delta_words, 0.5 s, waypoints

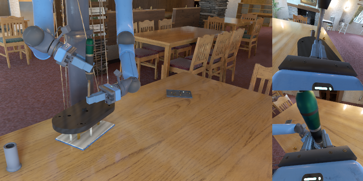R -168 278 899, 88 48 0, 1 0 -100, 30. L -172 422 908, -75 6 -65, -65 -1 76, 2. Base. Camera 573, 1 38 92, 100 -3 0

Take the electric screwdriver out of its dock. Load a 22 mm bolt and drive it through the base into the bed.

R left 4 down 2 away 2 tipaway 0 close 30 L right 0 tipaway 0 close 2 B500500500
